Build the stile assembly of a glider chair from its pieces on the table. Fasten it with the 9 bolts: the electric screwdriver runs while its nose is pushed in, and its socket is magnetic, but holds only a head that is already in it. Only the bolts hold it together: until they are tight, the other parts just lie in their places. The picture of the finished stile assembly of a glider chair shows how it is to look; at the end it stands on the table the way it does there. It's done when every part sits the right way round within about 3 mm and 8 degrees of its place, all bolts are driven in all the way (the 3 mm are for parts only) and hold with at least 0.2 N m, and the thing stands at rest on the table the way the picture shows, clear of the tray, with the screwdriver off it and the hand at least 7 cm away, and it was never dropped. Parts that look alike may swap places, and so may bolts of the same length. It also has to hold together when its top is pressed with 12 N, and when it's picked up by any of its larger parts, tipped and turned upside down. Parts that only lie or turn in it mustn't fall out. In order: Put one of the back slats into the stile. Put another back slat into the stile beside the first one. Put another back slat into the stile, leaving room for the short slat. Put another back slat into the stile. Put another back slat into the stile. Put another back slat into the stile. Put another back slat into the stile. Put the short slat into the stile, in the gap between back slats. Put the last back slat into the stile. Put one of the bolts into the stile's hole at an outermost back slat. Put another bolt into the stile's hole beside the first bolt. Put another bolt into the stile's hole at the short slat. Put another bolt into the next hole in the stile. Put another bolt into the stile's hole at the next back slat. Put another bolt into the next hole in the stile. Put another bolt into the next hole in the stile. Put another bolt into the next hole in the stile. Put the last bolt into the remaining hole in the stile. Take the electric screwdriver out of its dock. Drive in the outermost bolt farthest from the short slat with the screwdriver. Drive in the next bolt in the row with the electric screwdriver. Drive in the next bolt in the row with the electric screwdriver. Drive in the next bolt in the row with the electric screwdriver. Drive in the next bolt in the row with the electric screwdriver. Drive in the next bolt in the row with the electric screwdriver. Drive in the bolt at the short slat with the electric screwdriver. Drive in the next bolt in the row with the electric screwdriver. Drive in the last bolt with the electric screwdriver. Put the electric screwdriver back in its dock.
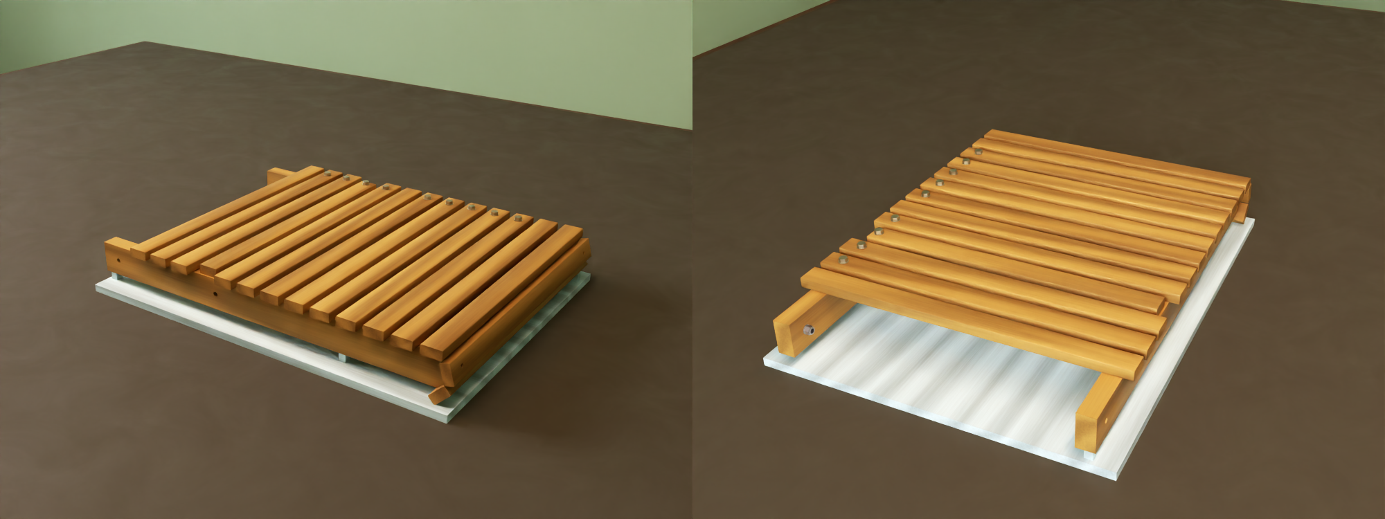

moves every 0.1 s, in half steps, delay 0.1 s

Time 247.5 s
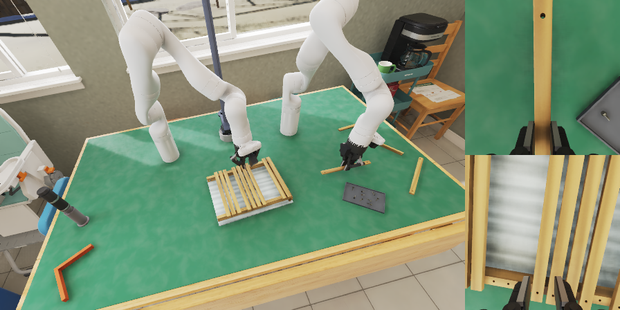C546 R504679401511599502411511456025e442543398 L608686398494600500522501403015e568545415

R487480467488456463500e405486467 L427462485498522530500
R488484468486454463503 L421466486496524534500
R488484468484456462500 L419470485494524536500
R490484468479456463500 L417470485492524535500
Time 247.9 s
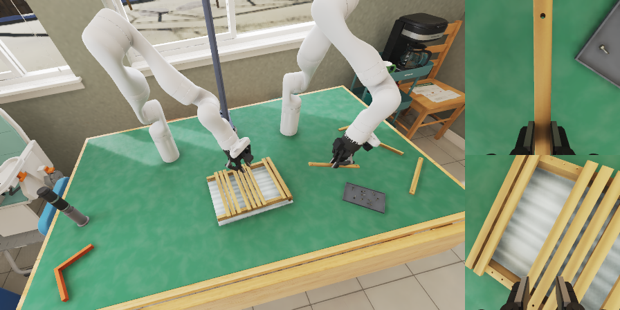C546 R501675394536593501435525428028e424540392 L592678395473596501505502400015e570542420

R492484469477460464500 L419472483492522535500e523506494
R493486473476464466500 L425472485491520533500
R489486472478468469500 L429476488491518533500
R489486474477470471503 L432476489489518530500
